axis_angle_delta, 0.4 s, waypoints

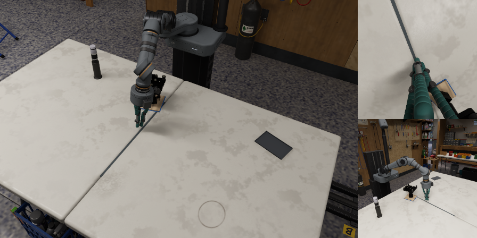R 700 71 42, 14 -6 -99, 36 -92 11, 8. Base. Camera 1547 648 1098, -65 -29 -71, -44 90 4

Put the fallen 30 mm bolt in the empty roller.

position: -3.6 0.4 6.3; rotation: -0.68 -0.28 -0.68 25.0; gripper: 0.0
base: 0.0 0.0 0.0
